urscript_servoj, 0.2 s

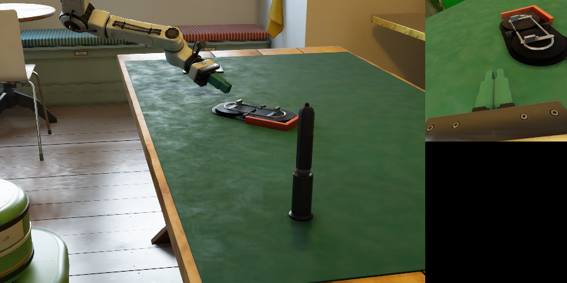R joints -100 54 120 114 86 25 55, 763 53 35, 62 -68 -39, -74 -67 0, 5. Torso joints 435. Base. Camera 336 -1912 578, 18 92 -34, 98 -19 0
servoj([-1.7408, 0.9376, 2.0953, 1.9889, 1.5026, 0.4406, 0.9538])
rq_move(242)
set_torso([0.435])
set_base([0.000, 0.000, 0.0000])

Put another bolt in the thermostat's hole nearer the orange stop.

servoj([-1.6972, 0.9809, 2.1285, 2.0870, 1.9116, 0.4747, 0.5157])
rq_move(243)
